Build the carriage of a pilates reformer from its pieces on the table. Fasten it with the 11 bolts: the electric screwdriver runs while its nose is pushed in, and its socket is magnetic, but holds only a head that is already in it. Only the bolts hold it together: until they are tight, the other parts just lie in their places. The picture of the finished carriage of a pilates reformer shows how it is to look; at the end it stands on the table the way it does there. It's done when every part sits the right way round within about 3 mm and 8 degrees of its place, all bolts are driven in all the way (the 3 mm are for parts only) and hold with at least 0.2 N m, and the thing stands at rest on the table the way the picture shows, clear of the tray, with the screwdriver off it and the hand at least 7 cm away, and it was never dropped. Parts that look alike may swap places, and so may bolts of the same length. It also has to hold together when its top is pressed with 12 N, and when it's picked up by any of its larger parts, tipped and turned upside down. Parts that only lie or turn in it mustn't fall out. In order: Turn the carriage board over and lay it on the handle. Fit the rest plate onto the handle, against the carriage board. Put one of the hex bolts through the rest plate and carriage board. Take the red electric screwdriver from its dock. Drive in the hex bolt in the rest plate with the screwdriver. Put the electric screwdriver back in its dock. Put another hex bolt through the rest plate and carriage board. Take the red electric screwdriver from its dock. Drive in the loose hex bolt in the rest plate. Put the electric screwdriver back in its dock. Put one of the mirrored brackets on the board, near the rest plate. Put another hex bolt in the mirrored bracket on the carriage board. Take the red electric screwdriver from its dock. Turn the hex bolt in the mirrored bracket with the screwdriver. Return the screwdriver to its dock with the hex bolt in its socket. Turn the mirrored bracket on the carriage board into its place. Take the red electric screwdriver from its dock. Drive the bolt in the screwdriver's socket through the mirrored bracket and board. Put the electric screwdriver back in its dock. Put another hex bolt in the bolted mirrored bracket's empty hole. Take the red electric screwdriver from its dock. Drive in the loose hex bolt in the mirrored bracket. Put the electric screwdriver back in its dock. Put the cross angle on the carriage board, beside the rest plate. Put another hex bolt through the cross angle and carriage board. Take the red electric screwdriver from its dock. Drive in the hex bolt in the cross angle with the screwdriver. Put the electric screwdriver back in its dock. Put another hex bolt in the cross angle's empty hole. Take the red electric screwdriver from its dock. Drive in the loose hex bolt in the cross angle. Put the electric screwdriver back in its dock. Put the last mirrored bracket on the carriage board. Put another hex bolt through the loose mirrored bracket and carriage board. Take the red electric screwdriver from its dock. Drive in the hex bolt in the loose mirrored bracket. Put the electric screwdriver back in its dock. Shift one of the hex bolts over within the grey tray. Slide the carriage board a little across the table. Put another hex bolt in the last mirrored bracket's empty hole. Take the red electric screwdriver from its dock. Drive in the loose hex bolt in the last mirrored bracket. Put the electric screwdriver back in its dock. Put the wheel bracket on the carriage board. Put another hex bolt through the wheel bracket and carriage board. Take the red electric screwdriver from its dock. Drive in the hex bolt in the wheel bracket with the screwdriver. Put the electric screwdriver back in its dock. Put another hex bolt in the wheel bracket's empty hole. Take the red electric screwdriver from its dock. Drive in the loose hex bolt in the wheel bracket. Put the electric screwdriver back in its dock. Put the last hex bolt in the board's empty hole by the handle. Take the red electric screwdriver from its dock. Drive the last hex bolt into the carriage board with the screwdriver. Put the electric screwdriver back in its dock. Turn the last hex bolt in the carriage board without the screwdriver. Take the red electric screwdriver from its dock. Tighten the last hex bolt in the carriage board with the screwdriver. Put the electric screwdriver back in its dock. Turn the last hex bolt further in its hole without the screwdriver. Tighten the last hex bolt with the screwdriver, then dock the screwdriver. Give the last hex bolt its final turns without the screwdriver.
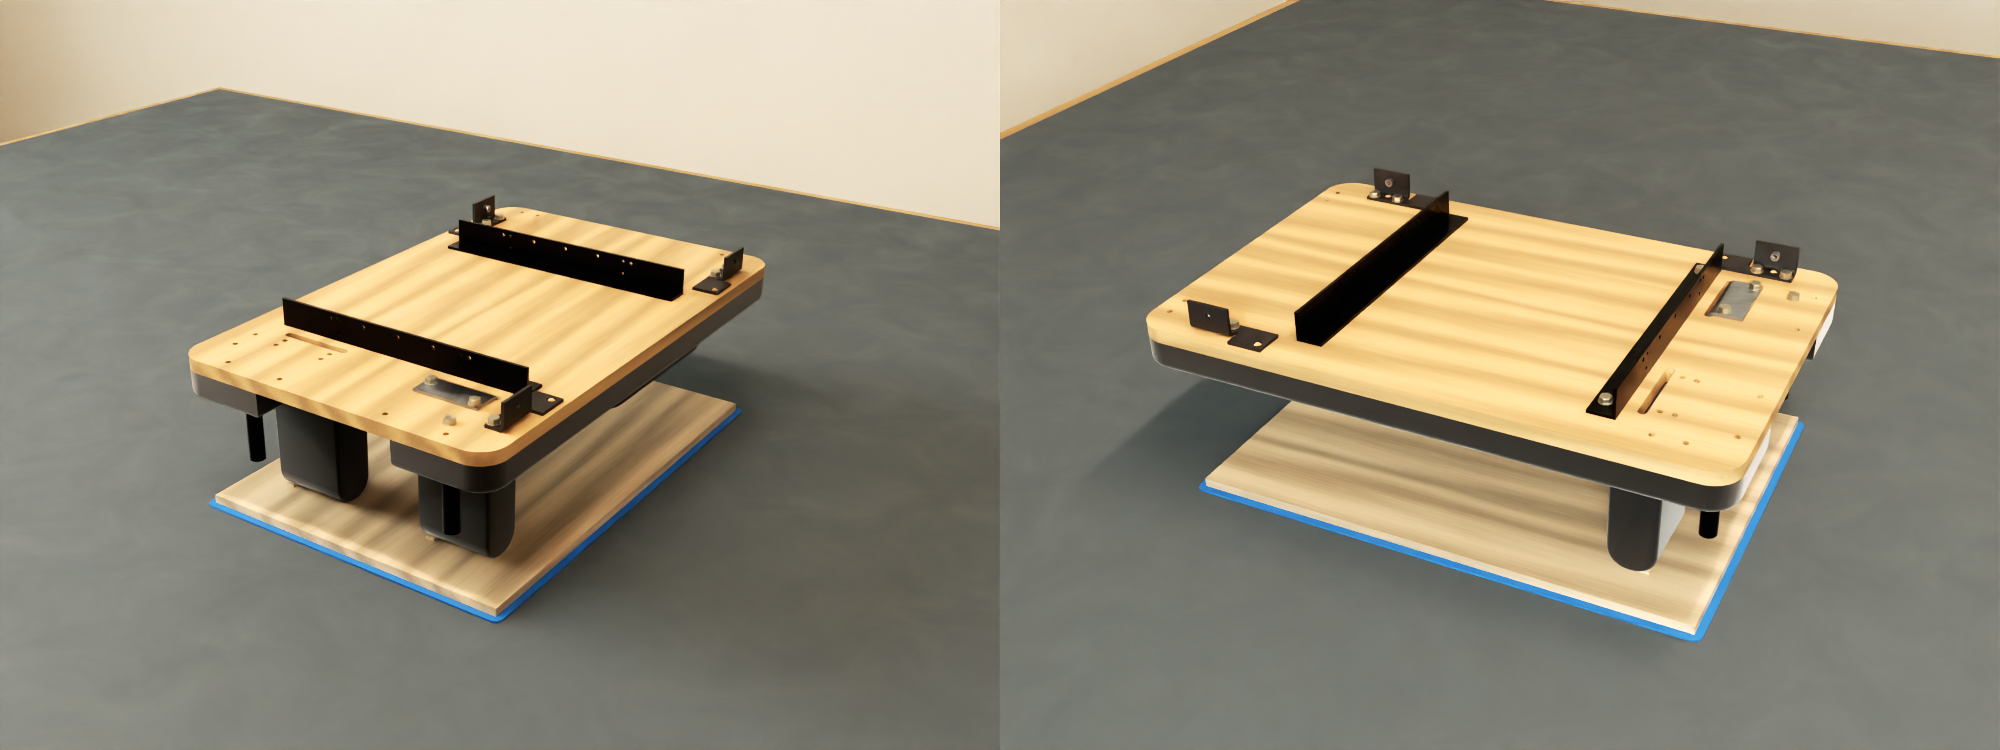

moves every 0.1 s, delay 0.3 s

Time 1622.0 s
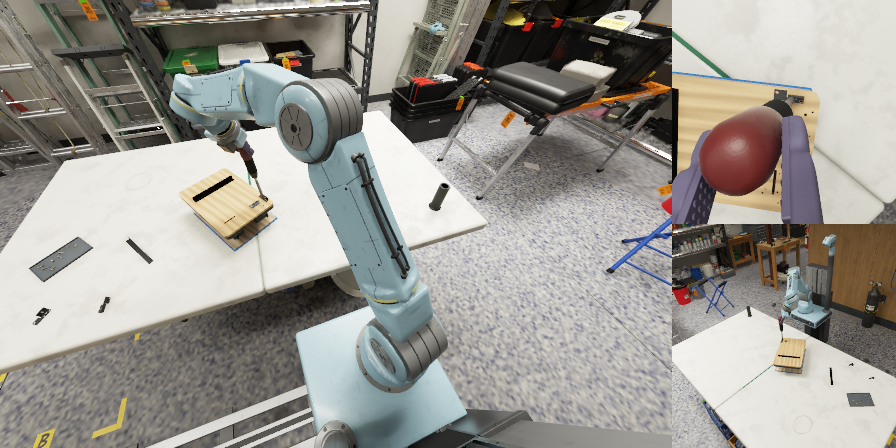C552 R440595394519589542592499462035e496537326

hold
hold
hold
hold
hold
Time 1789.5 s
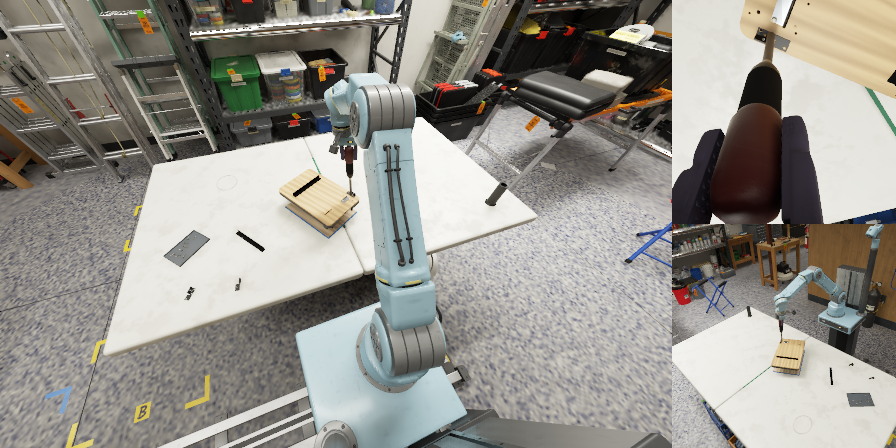C552 R511622422509600498401509513034e522547347

hold
R500501500
R500500500
hold
hold
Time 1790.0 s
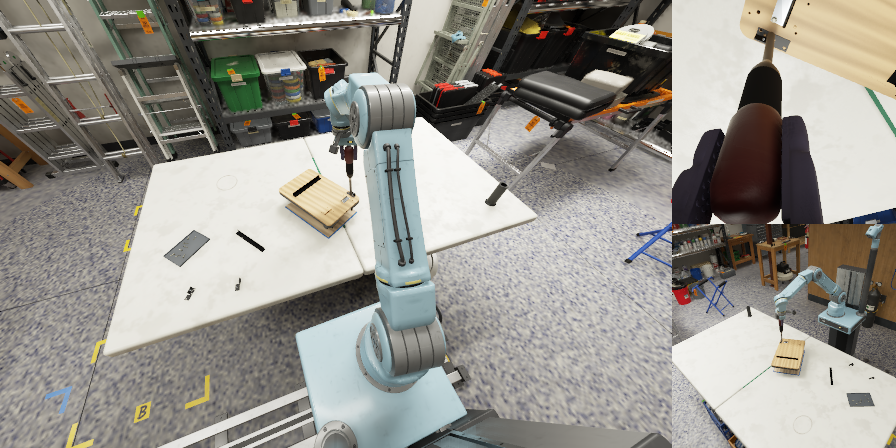C552 R511622422509600498401509512034e522547347

hold
hold
hold
hold
hold
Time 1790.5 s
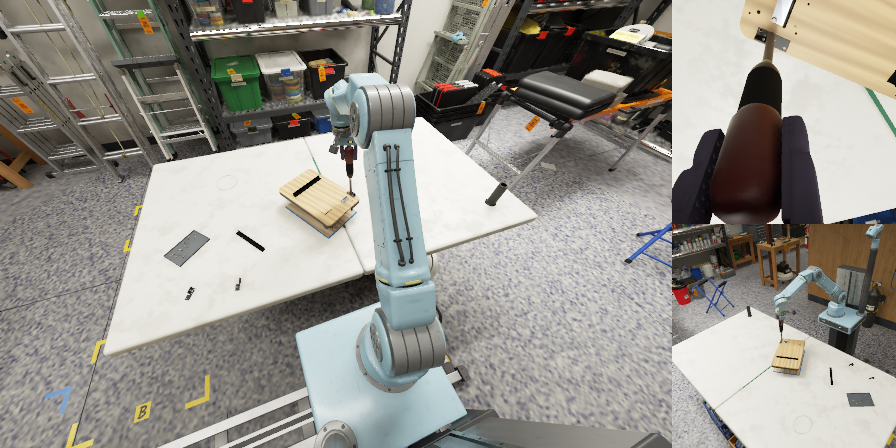C552 R511622422509600498401509512034e522547347

hold
hold
hold
hold
hold
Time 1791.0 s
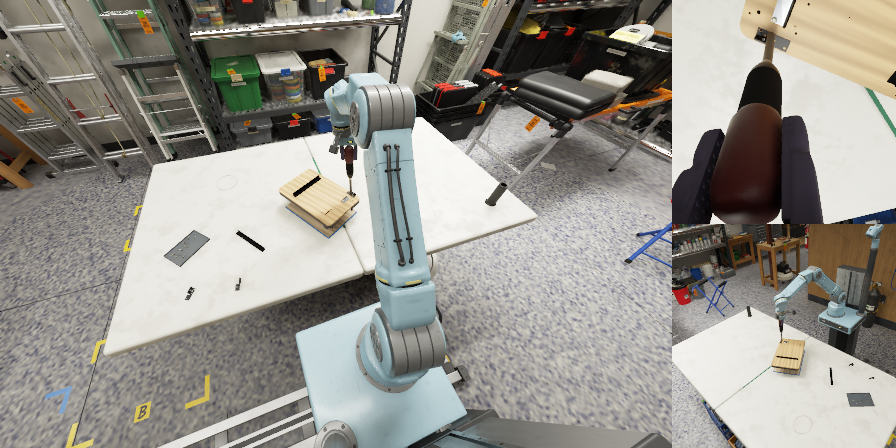C552 R511621422509600498401509512034e522547347

hold
hold
hold
hold
hold
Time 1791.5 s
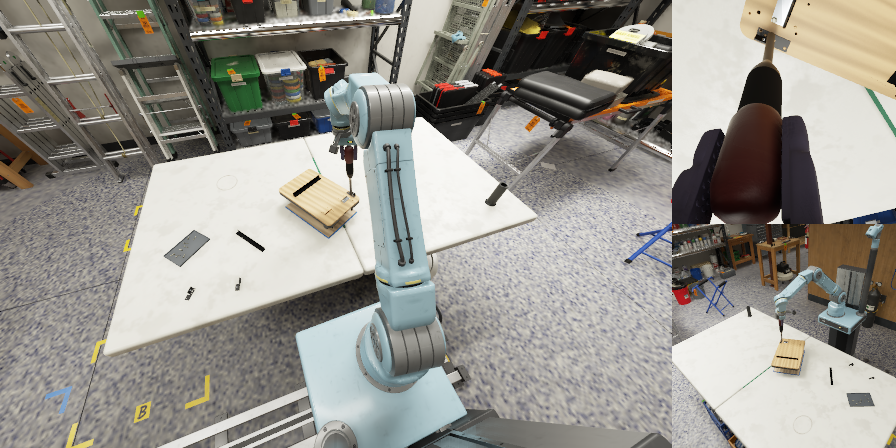C552 R511621422509600498401509512034e522547347

hold
hold
hold
hold
hold
hold
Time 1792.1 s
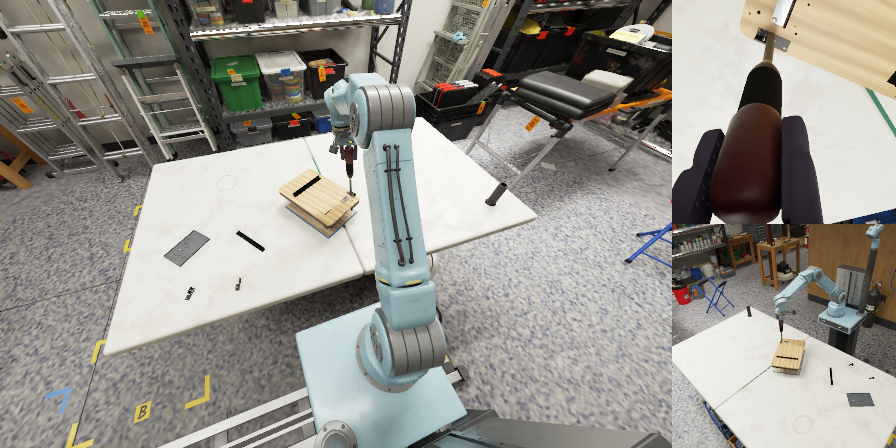C552 R511621422509600498401509512034e522547347

hold
hold
hold
hold
hold
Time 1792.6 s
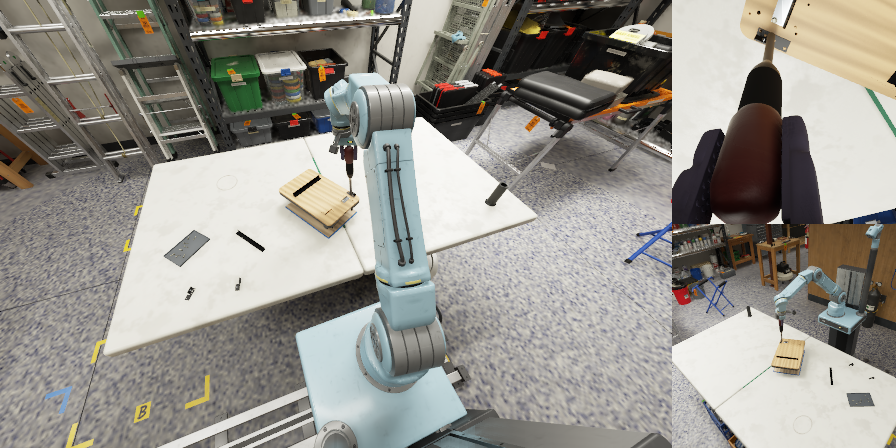C552 R511621422509600498401509512034e522547347

hold
hold
hold
hold
hold
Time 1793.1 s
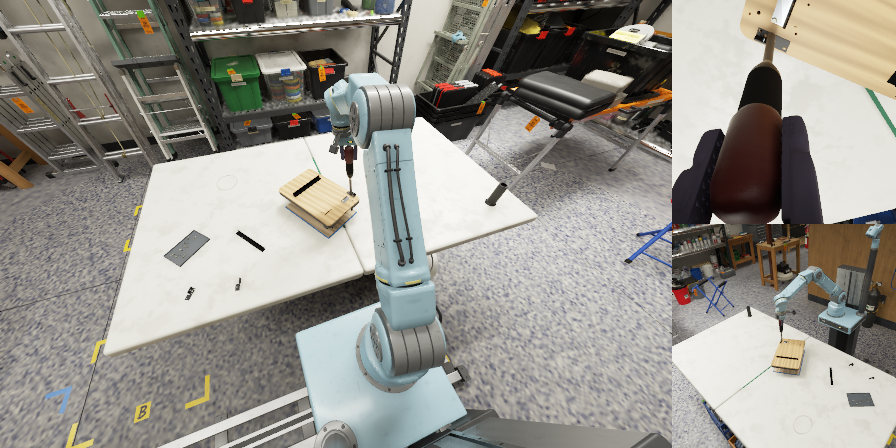C552 R511621422509600498401509512034e522547348

hold
hold
hold
hold
hold
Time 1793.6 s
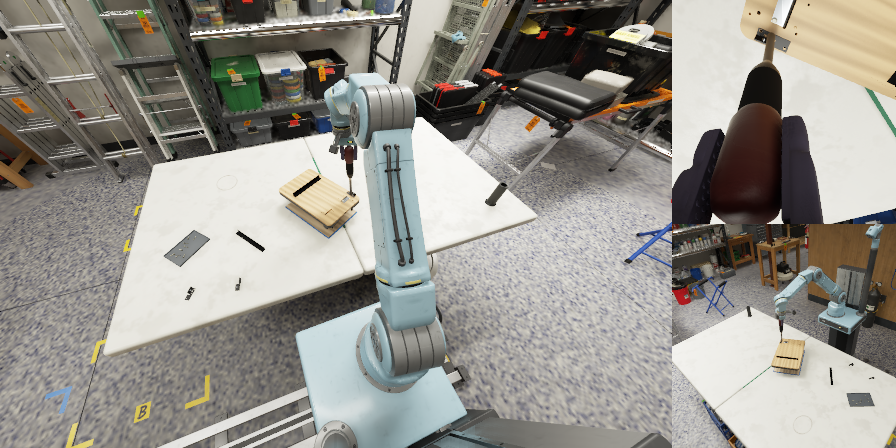C552 R511621422509600498401509512034e522547347

hold
hold
hold
hold
hold
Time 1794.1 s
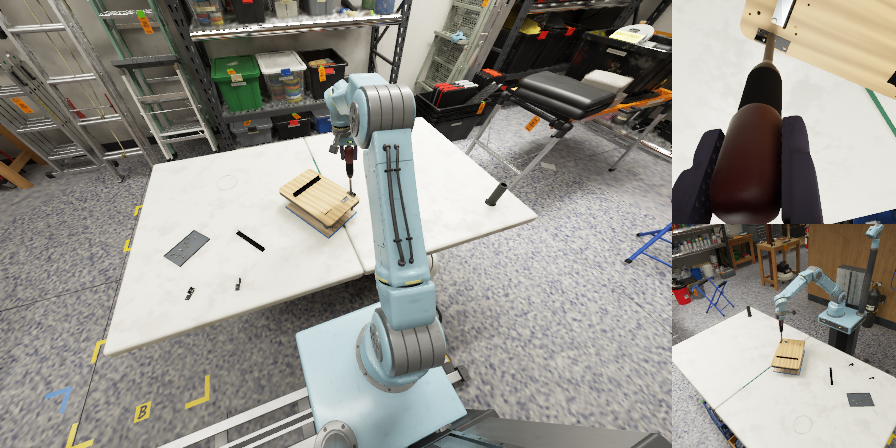C552 R511621422509600498401509512034e522547348

hold
R499500500
R497501501500500498500
R495501501500500497500
R495501501500500497500
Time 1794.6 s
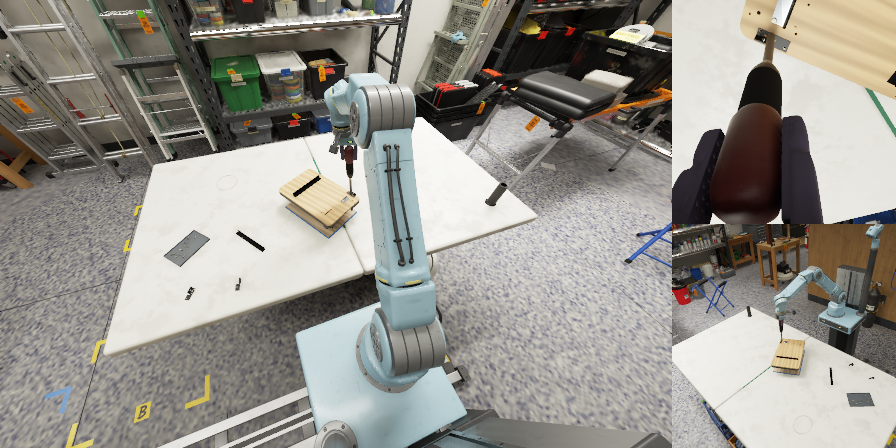C552 R511621422509600498401509512034e522547347

R497501500500500498500
hold
hold
hold
R499500500
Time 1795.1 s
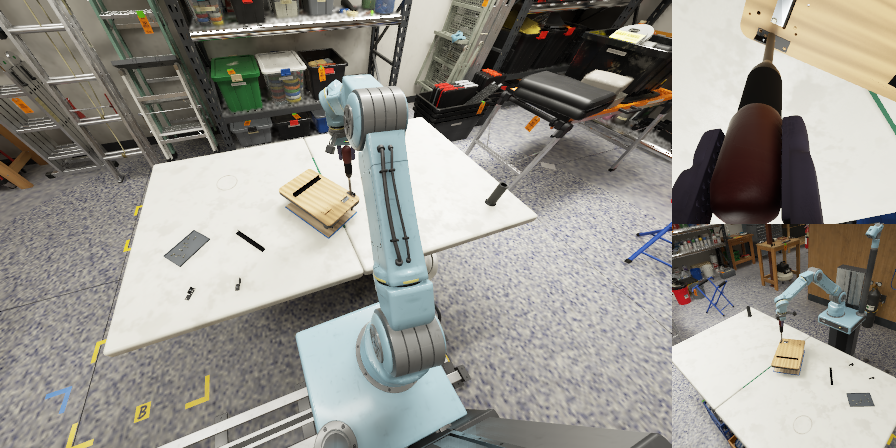C552 R509622423513599497402513512034e519548348

hold
hold
hold
hold
hold
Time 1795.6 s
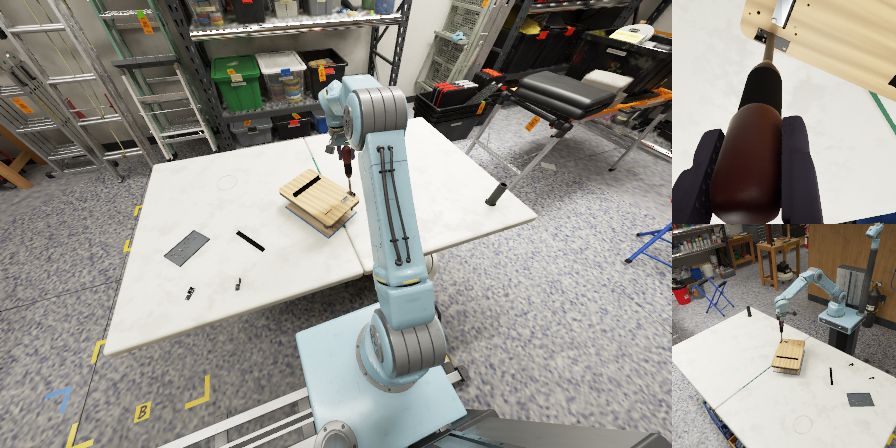C552 R509622423513599497402513512034e519548348

hold
hold
hold
hold
hold
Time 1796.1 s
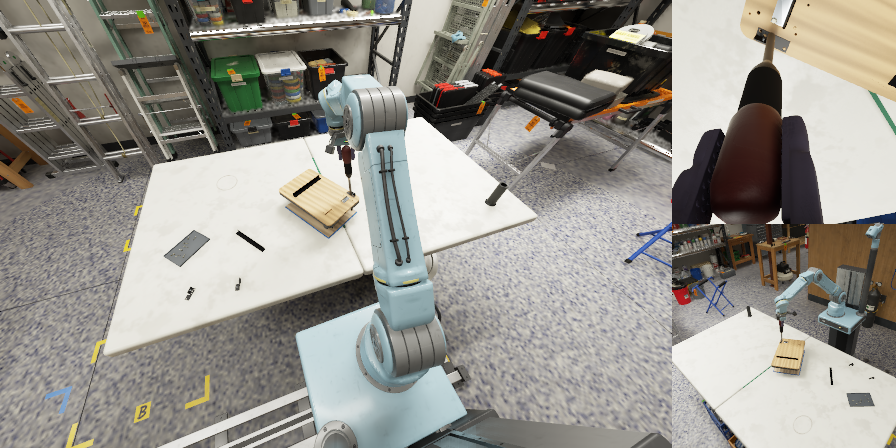C552 R509622423513599497402513512034e519548348

R500501500
hold
R500500500
hold
hold
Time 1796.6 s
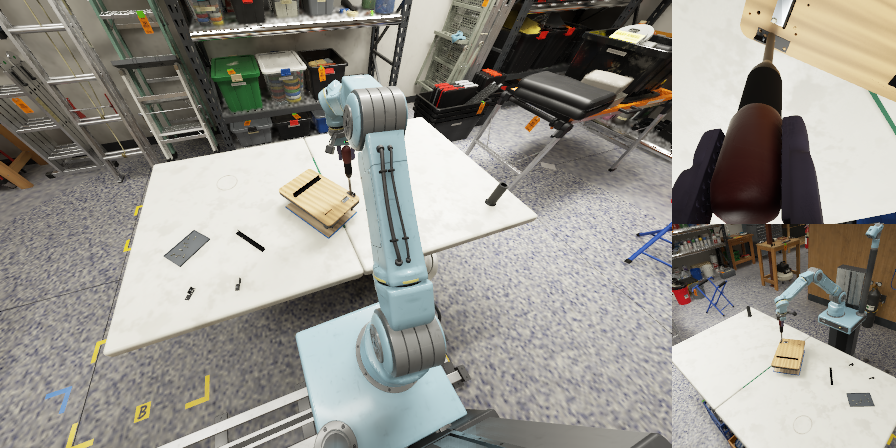C552 R509622423513599497402513512034e519548348

R499500500
R497502500500500498500
R496501500500500497500
R495501500500500497500
R496501501500500497500
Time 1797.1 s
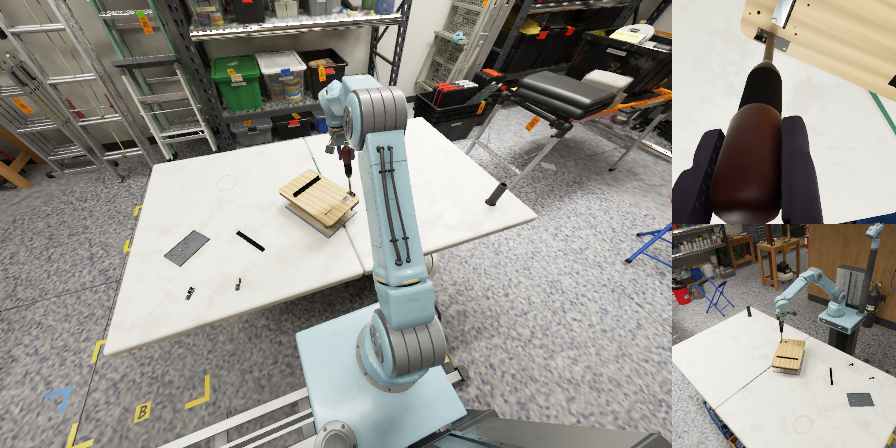C552 R509622423513599497402513512034e519548348

R497500501
hold
hold
hold
hold
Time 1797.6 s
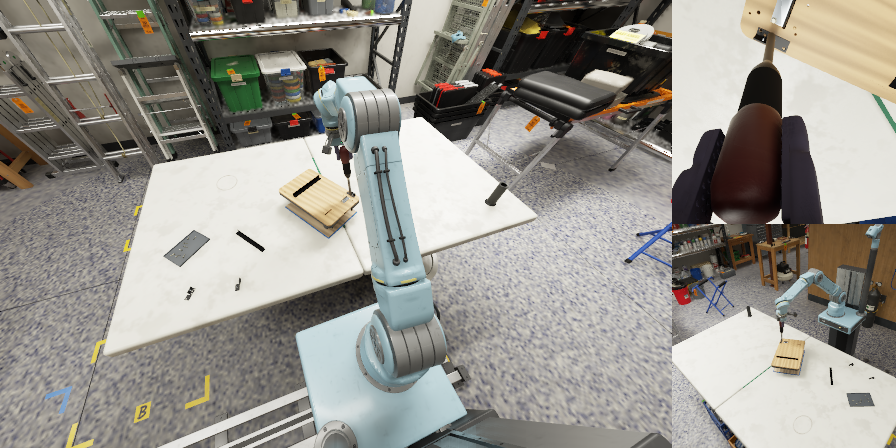C552 R507622423516599497402517512034e517549349

hold
hold
hold
R497502500500500498500
R495503500500500496500
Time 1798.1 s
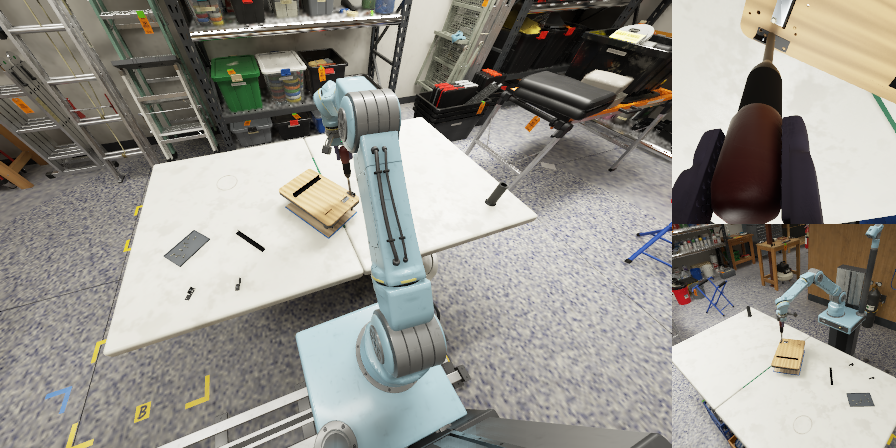C552 R507622423516599497402517512034e517549349

R494504500500500496500
R495504500500500496500
hold
R500502500
hold
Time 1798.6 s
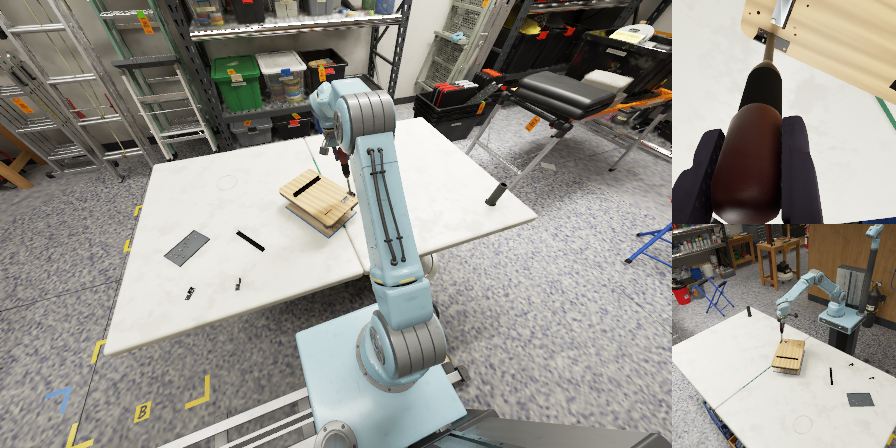C552 R505623423520598497403521512034e515550349

hold
hold
hold
hold
hold
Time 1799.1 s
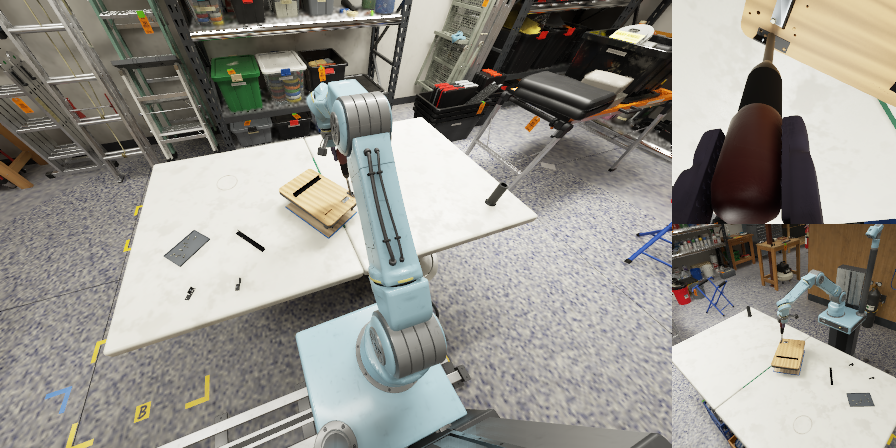C552 R505623423522598496403522512034e513551349

hold
hold
hold
hold
hold
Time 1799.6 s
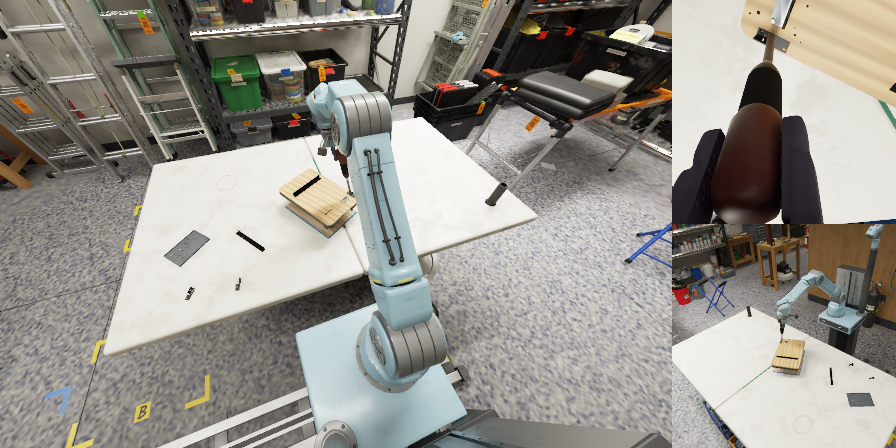C552 R505623423522598496403522512034e513551349

hold
R499502500500500499500
R497503500500500498500
R497503501500500497500
R498503501500500498500
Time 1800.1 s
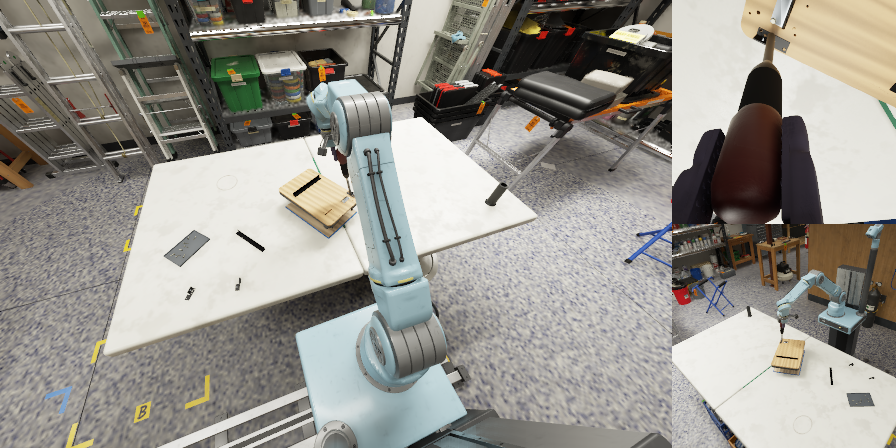C552 R505623423522597496403522512034e513551349

R500503501500500499500
hold
hold
hold
hold
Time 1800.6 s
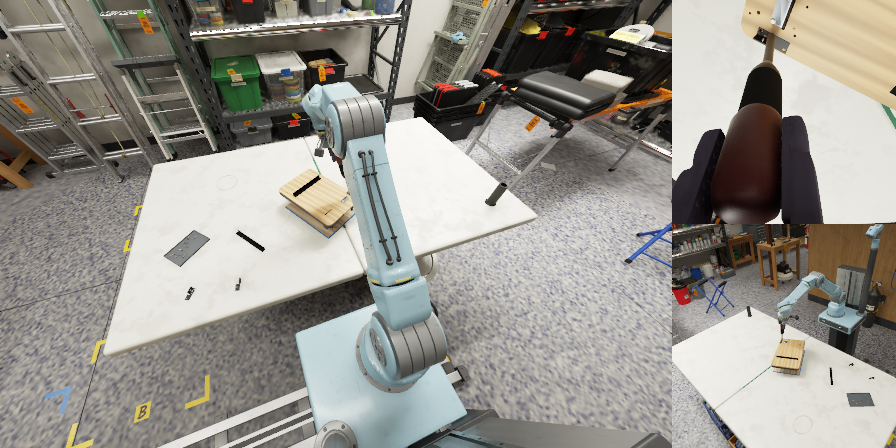C552 R503624423526597496404526512034e511553350

hold
hold
hold
R500502501500500499500
R498502501500500498500
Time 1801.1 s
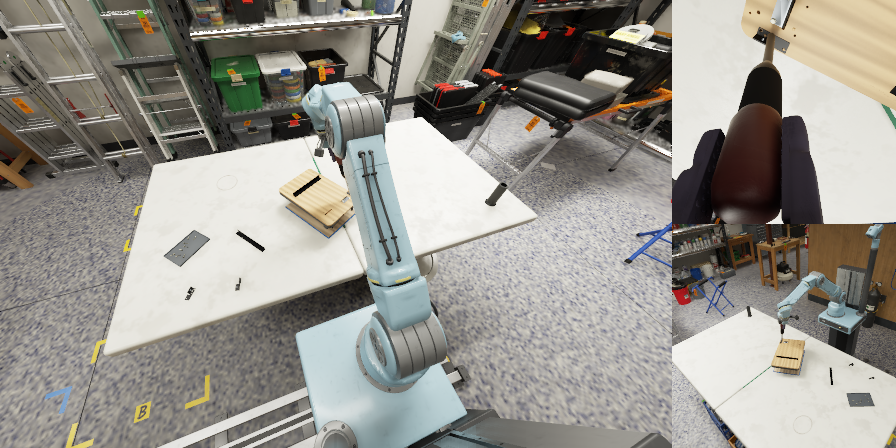C552 R503624423526597496404526512034e511553350

R496502501500501497500
R497502501500501497500
R498503501
hold
hold
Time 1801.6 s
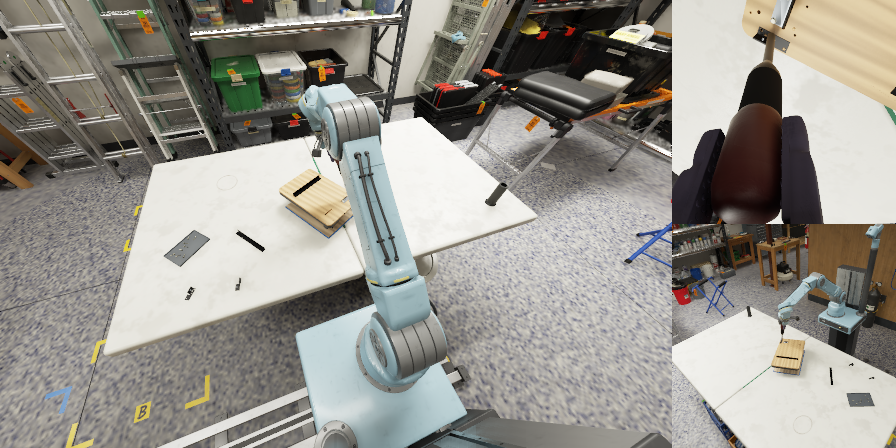C552 R501624424529596496405529512034e509554350

hold
R501501500500500500500
hold
hold
hold
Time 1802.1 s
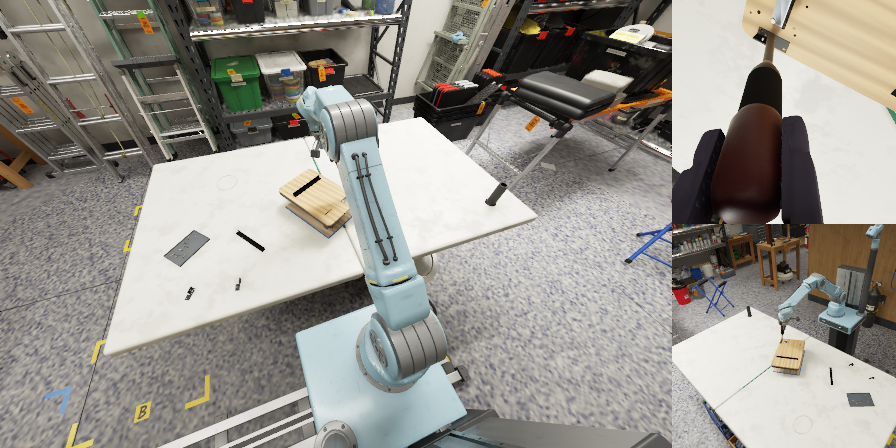C552 R501624424530595496406531512034e508555351

hold
hold
hold
R500502501499500499500
R498503501499500498500
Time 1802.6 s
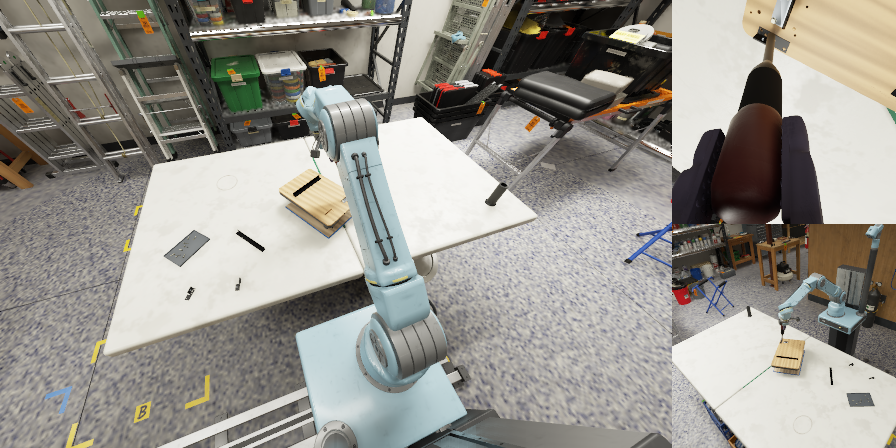C552 R501624424530595496406531512034e508555351

R497504501500500497500
R498503500500500498500
hold
hold
hold
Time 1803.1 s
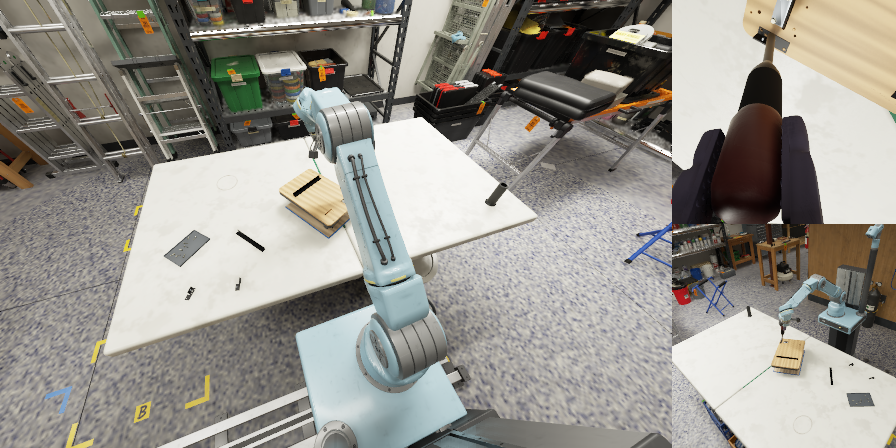C552 R500625424533594495407534512034e506556351

R501502500500500499500
hold
hold
hold
hold
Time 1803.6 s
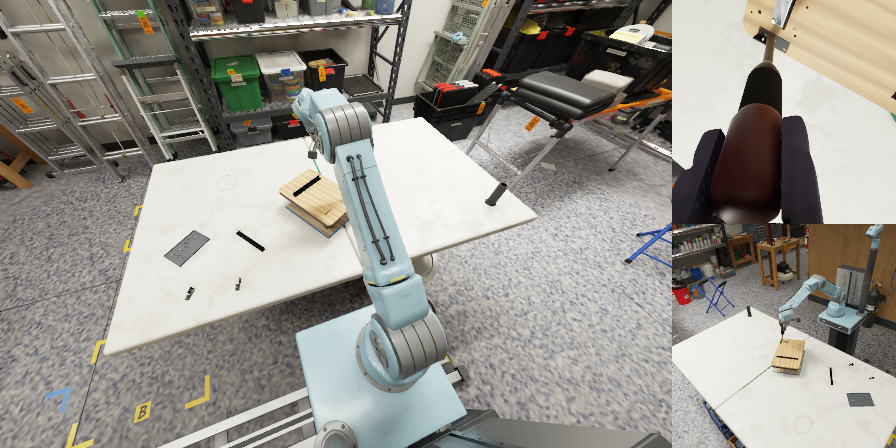C552 R499625424534594495407534511034e505557351

hold
hold
hold
hold
hold
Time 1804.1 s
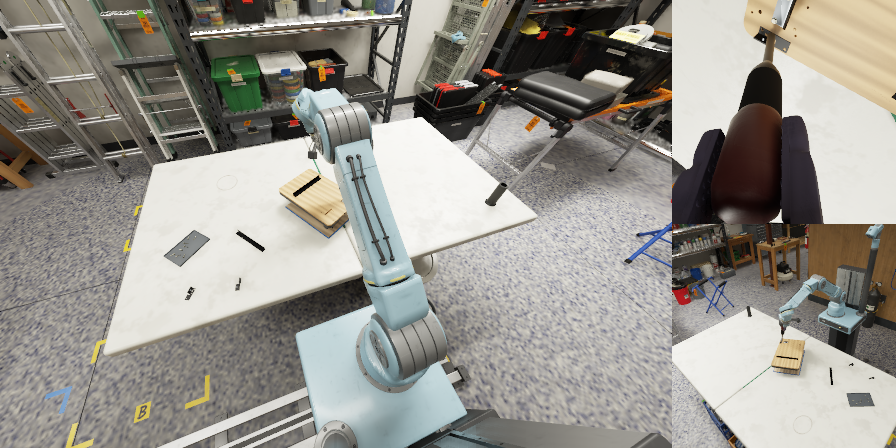C552 R499625424534594495407535512034e505557351

hold
R500502500
R498503500499500499500
R497504501499500497500
R497504501499500497500
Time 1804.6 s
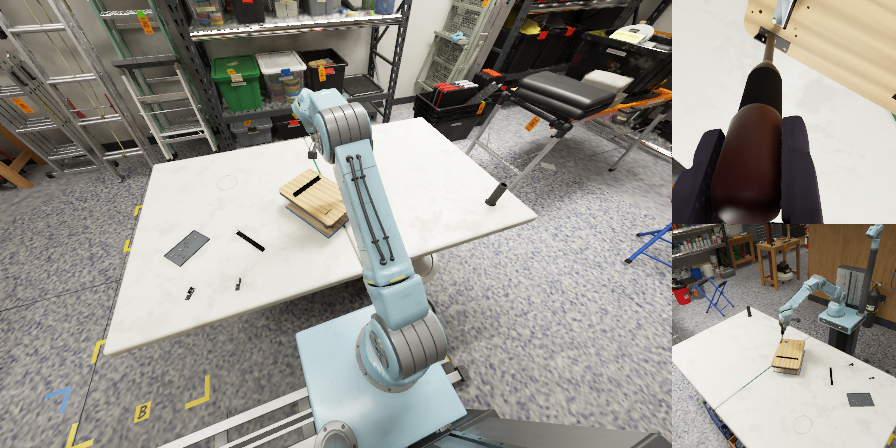C552 R499625424534594495407535512034e505557351

R498503500500501498500
hold
hold
hold
hold
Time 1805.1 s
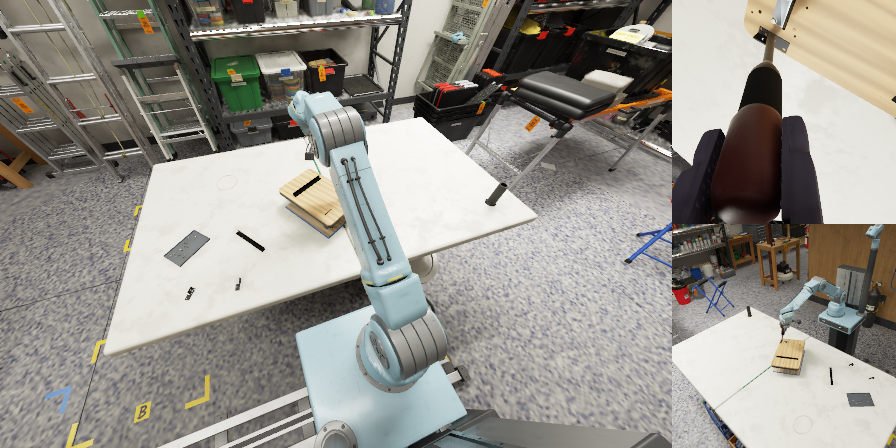C552 R498626424538592495408539512034e503559352

hold
hold
hold
hold
R500502501499500500500
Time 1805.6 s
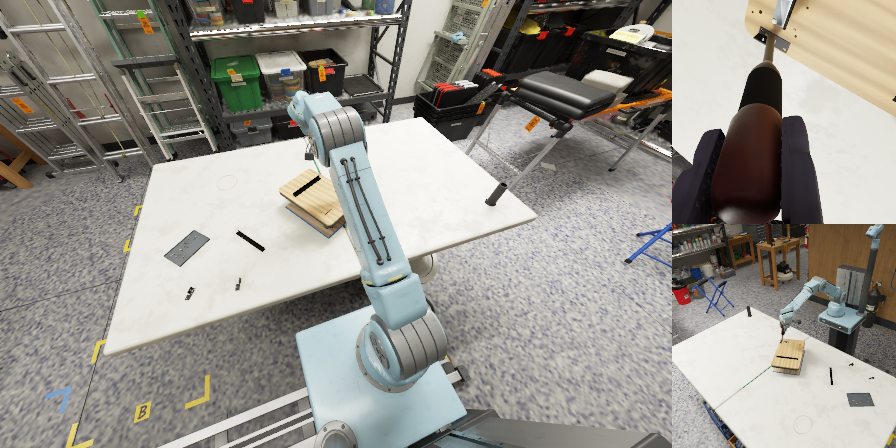C552 R498626424538592495409539512034e503559352

R498503501499500498500
R497504501499500497500
R497504501500500497500
hold
R501502500
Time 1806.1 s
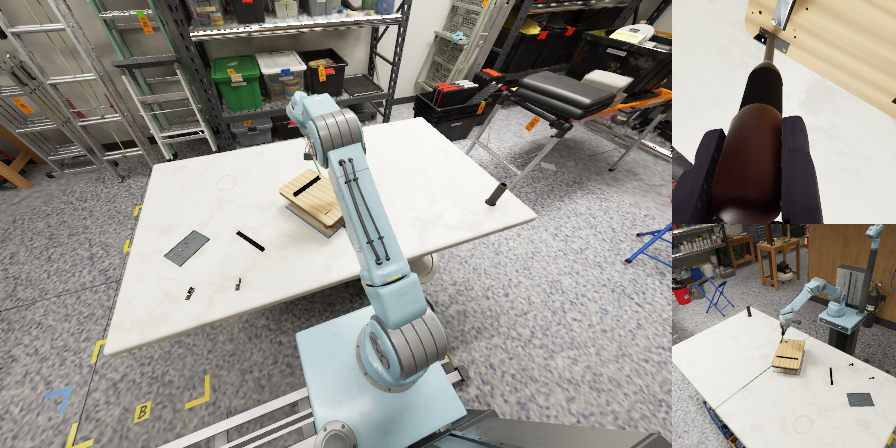C552 R497626424540591493409541511034e502560352

R501503500
R501501500
hold
hold
hold
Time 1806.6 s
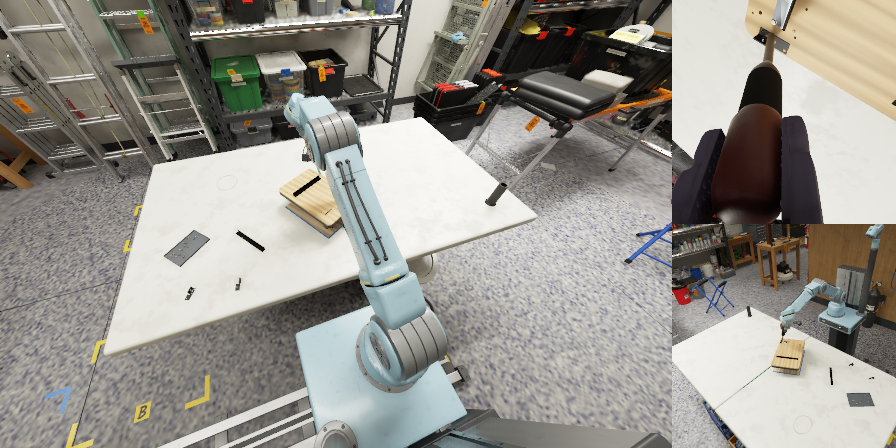C552 R496627424542591494410542511034e500561353

hold
hold
R500502500500500499500
R499503501499500498500
R498504501499500497500
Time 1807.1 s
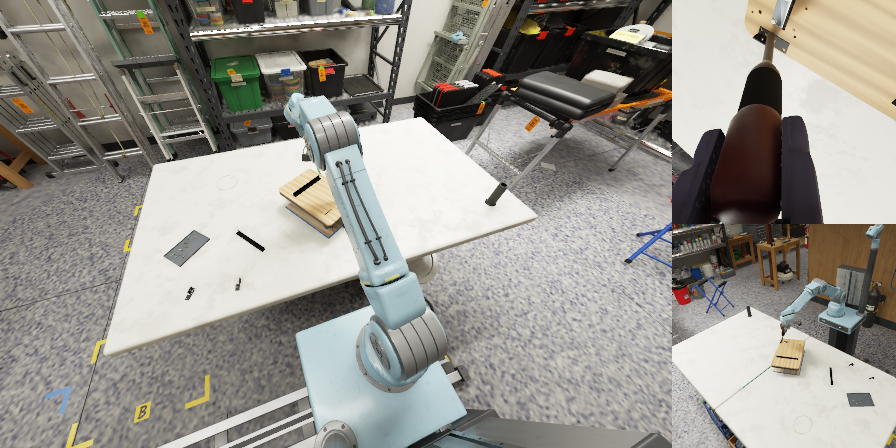C552 R496627424542591494410542511034e500561353

R497504500499500497500
R499503500500500498500
R501502500500500499500
hold
hold
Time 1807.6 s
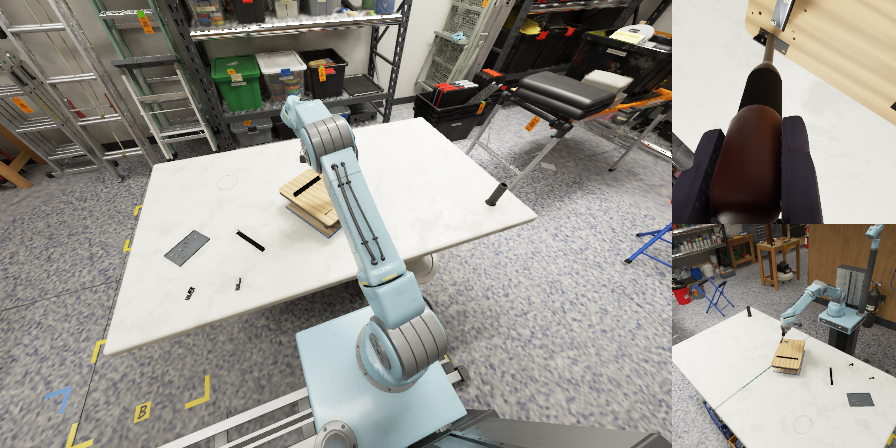C552 R495628424545589493412546511034e498564353

hold
hold
hold
hold
hold
